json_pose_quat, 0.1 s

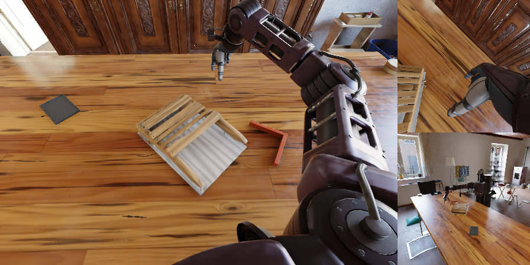R 579 -305 144, -17 18 -97, 96 -19 -20, 52, tips 13 -5 105, 13 83 105, 5 36 62, -8 34 56, -18 32 50. Base. Head -24 53. Camera 119 -33 503, 55 -24 -80, -41 -91 0
{"arm": {"position": [0.579, -0.305, 0.144], "rotation": [0.124, -0.771, -0.625, 0.011], "gripper": 0.052, "thumb": [0.013, -0.005, 0.105], "index": [0.013, 0.083, 0.105], "middle": [0.005, 0.036, 0.062], "ring": [-0.008, 0.034, 0.056], "little": [-0.018, 0.032, 0.050]}, "base": [0.000, 0.000, 0.000], "head": [-0.419, 0.926]}

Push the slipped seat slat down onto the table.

{"arm": {"position": [0.579, -0.305, 0.142], "rotation": [0.124, -0.770, -0.626, 0.011], "thumb": [0.013, -0.006, 0.104], "middle": [0.005, 0.037, 0.063], "ring": [-0.008, 0.033, 0.056], "little": [-0.018, 0.032, 0.051]}}
